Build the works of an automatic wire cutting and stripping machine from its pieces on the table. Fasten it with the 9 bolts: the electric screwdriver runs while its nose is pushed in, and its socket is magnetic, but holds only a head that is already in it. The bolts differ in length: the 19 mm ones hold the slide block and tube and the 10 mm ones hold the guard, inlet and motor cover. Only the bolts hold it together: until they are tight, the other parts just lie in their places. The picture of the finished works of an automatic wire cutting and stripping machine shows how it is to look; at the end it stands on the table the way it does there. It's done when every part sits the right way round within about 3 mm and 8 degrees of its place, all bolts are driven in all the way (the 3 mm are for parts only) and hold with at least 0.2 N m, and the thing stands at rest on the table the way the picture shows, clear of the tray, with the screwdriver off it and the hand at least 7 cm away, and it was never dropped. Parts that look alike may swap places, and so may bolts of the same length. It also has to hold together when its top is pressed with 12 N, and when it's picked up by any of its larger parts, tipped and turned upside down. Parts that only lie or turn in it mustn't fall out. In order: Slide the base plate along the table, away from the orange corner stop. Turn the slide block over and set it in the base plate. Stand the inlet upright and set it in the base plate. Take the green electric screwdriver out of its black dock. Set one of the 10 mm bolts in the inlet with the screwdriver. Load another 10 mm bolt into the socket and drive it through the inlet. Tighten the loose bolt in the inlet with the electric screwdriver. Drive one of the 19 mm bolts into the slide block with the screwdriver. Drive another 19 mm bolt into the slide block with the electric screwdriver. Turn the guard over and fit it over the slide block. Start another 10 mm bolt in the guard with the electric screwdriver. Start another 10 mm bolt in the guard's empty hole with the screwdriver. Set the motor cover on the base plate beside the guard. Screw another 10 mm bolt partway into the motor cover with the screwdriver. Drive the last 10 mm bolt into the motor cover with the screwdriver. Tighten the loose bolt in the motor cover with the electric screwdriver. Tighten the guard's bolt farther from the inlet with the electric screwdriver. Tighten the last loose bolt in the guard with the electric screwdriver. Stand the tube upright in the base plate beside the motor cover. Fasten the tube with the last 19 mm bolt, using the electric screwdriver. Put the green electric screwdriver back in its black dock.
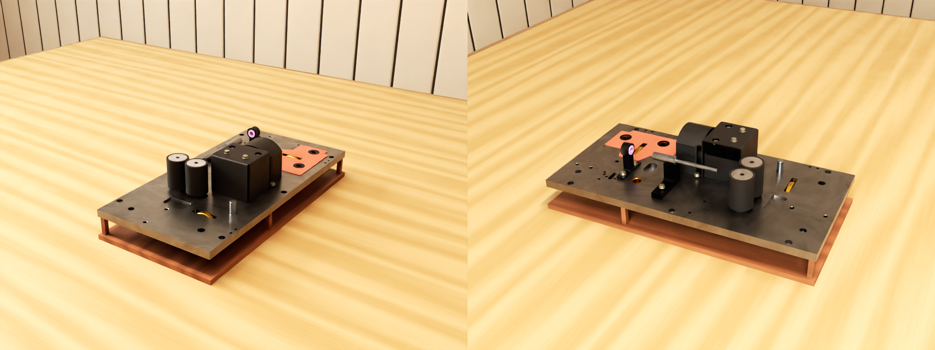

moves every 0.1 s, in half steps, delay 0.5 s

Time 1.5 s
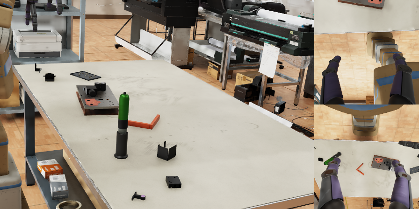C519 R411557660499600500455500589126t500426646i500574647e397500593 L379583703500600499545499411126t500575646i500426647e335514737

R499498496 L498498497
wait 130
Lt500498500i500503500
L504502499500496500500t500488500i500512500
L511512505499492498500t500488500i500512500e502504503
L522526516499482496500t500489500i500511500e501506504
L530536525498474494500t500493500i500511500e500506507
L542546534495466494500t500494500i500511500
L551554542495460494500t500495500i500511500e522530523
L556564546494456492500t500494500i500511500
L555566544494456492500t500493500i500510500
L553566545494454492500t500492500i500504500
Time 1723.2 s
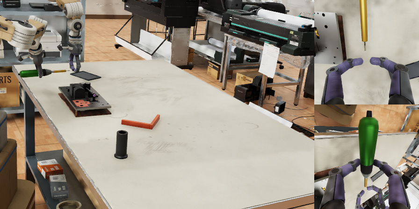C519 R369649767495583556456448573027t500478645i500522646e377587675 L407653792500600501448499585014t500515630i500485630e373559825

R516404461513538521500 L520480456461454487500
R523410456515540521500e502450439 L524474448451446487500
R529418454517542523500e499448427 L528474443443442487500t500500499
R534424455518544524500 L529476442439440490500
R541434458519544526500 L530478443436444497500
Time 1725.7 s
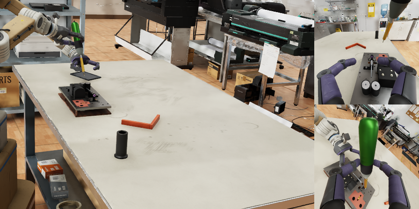C519 R421603734557540572581459458027t500478645i500522646e366592632 L432637747552518417415500447047t500532630i500469631e353605840

R522538506524524505500
R514530505516516501500
R504518502509508499500e492514516
R498508501
hold
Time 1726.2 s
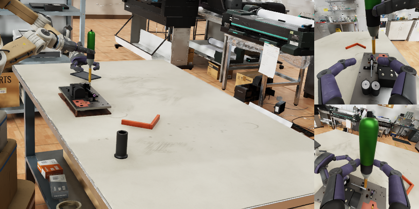C519 R435613734575529559564489424027t500478645i500522646e359609640 L432637747552518417415500447047t500532630i500469631e353605840

hold
hold
hold
hold
hold
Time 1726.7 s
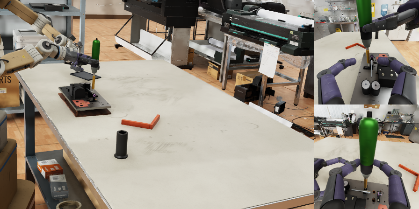C519 R439621734582524552554500416027t500478645i500522646e355616646 L432637747552518417415500447047t500532630i500469631e353605840

hold
hold
hold
hold
R497496500
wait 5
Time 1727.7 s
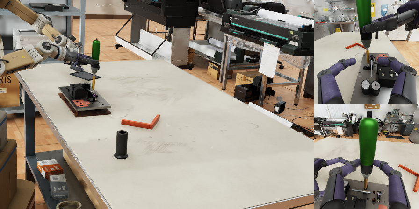C519 R439621734582524553554500416027t500478645i500522646e355616646 L432637747552518417415500447047t500532630i500469631e353605840

hold
hold
hold
hold
hold
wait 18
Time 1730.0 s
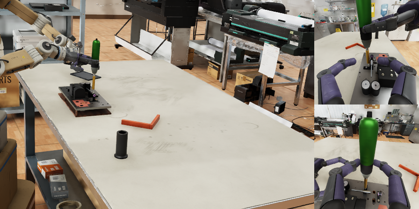C519 R439621734582524553554500416027t500478645i500522646e355616646 L432637747552518417415500447047t500532630i500469631e353605840

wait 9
R500500500502502499500
R503502500
R504504502500500497500
R504502502
R501502502500500497500
L497496500
hold
hold
hold
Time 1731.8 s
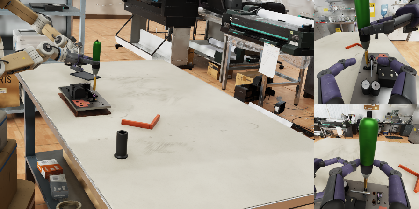C519 R440623734582523552554500416027t500478645i500522646e354616647 L432637747552518417415500447047t500532630i500469631e353605840

hold
Ri500460478
hold
hold
hold
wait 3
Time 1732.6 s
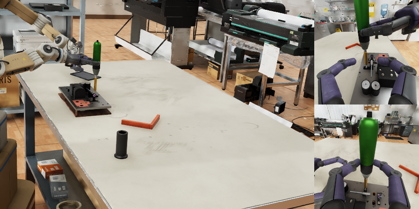C519 R440623735582522552554500416027t500478645i500522646e354617648 L432637747552518417415500447047t500532630i500469631e353605840

hold
hold
hold
hold
hold
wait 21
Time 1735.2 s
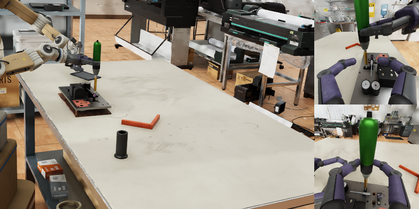C519 R440623735582522552554500416027t500478645i500522646e354617647 L432637747552518417415500447047t500532630i500469631e353605840

hold
hold
hold
hold
hold
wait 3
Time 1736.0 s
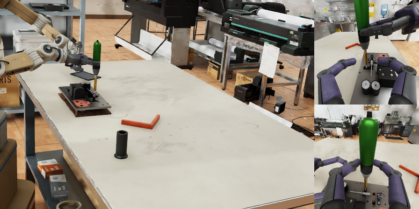C519 R440623735582522552554500416027t500478645i500522646e354617648 L432637747552518417415500447047t500532630i500469631e353605840

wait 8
R499496498
hold
R499498498
hold
hold
hold
R496498498
hold
R499500498
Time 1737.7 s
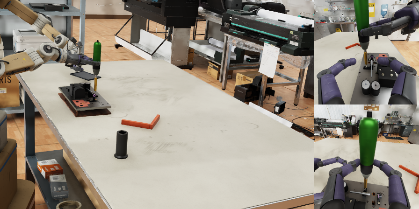C519 R441623734582522552554500416027t500478645i500522646e354617647 L432637747552518417415500447047t500532630i500469631e353605840

hold
R499500498
hold
R497496500
hold
hold
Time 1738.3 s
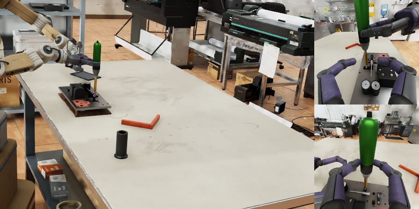C519 R441624734582522552554500416027t500478645i500522646e354617647 L432637747552518417415500447047t500532630i500469631e353605840

hold
hold
hold
hold
hold
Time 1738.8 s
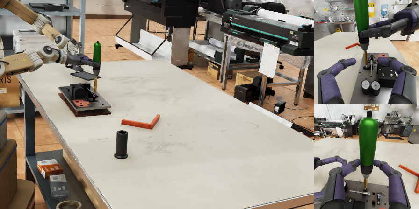C519 R441624734582522552554500416027t500478645i500522646e354617648 L432637747552518417415500447047t500532630i500469631e353605840

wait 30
R496494498
R496490498
R497490500
R498492501
R500496503
hold
R499498498
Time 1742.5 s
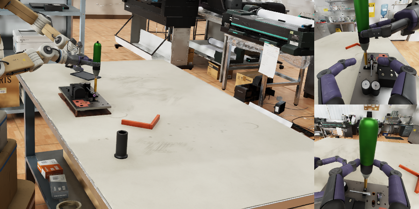C519 R441624734582522552554500416027t500478645i500522646e354617647 L432637747552518417415500447047t500532630i500469631e353605840

hold
R498500497
R497500500
R497500500
hold
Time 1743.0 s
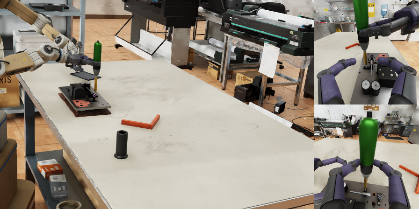C519 R441623735582522552554500416027t500478645i500522646e354617648 L432637747552518417415500447047t500532630i500469631e353605840

R499500498
R497496500
hold
hold
hold
